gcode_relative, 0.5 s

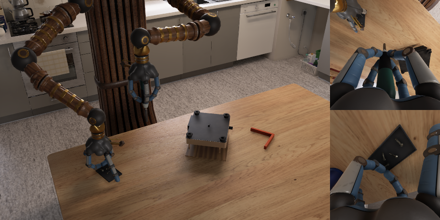R 588 -384 781, 1 -7 -100, 30 -95 7, 0, tips 0 -11 159, 137 0 165, 0 8 158, -137 0 165. L 625 -138 1116, 0 0 -100, -97 23 0, 25, tips 0 22 178, 23 -1 178, 0 -23 178, -22 -1 178. Base. Camera 1850 -609 1832, -78 36 -51, 44 90 -4

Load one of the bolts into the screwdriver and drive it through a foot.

T1 G91 G1 X-0.2 Y0.1 Z-17.4 A-0.5 B-0.2 C0.0 S11.7
T1 M100 (index) 8.6 0.0 -6.8
T1 M100 (ring) -7.6 0.0 -7.2
T2 G91 G1 X0.0 Y0.0 Z0.0 A0.0 B0.0 C0.0 S10.8
